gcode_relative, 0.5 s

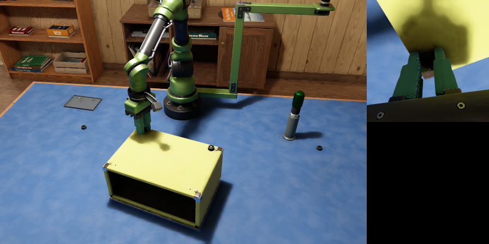R 347 -83 160, 0 0 -100, 87 -50 0, 20. Camera 1140 166 814, -78 -11 -61, -13 99 -1

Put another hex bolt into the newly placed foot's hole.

G91 G1 X0.0 Y0.0 Z0.3 A0.0 B0.0 C0.0 S35.0
